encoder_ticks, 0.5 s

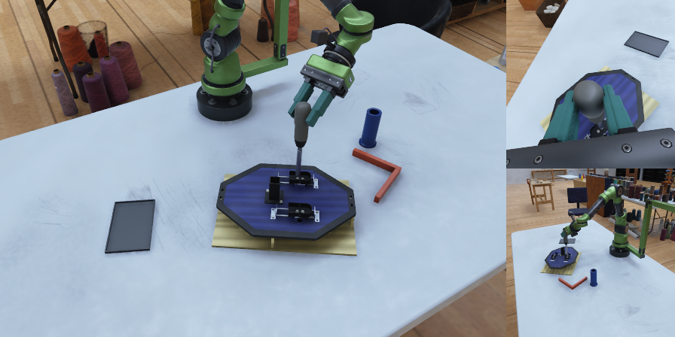R joints -31 18 -12 103 -80 84 -90, 434 -26 243, 27 -77 -58, -94 -33 -1, 34. Camera 1015 -469 768, -64 36 -68, 49 87 -1
1697,2250,1912,3224,1139,3004,1029,34

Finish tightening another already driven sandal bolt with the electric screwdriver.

1698,2260,1915,3233,1139,2992,1051,0
